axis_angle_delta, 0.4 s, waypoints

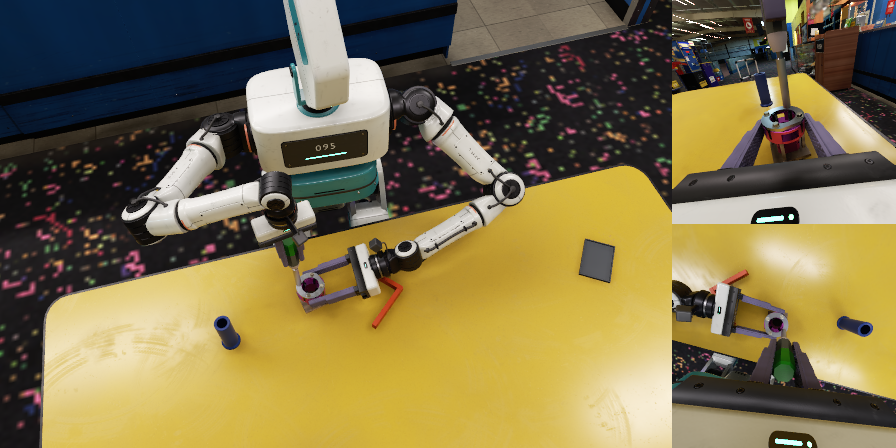R 360 -117 213, 1 1 -100, 22 -98 -1, 28. L 368 -88 55, 6 -97 -22, -100 -6 0, 72. Base. Camera 1045 -69 1379, -54 5 -84, 16 99 -5

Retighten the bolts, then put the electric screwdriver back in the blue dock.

right position: 0.0 -0.1 -0.6; rotation: -0.90 0.43 -0.04 0.6; gripper: 1.8
left position: 0.1 0.1 -0.1; rotation: 0.61 0.24 0.76 0.2; gripper: 6.6
base: 0.0 0.0 0.0
